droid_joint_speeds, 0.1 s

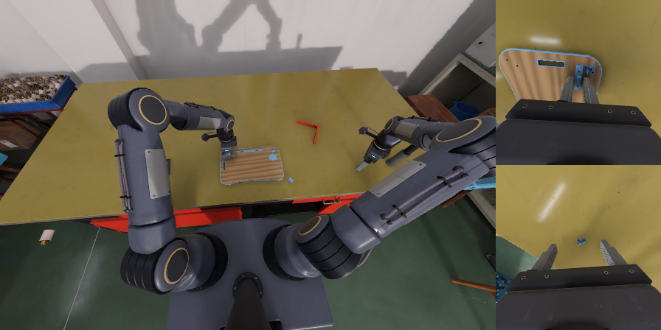R joints 52 37 10 78 -25 54 -78, 402 -579 61, 0 0 -100, 73 -69 0, 85. L joints -13 58 7 84 -34 49 -48, 518 46 35, 0 0 -100, 100 0 0, 19. Torso joints 481. Base. Camera 41 -8 718, 51 -4 -86, -9 -100 0

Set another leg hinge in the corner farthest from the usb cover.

[0.00, 0.00, 0.00, 0.00, 0.00, 0.00, 0.00, 0.23, -0.02, -0.16, 0.05, 0.00, 0.06, 0.17, -0.04, 0.83, 0.000, 0.000, 0.000, 0.00]
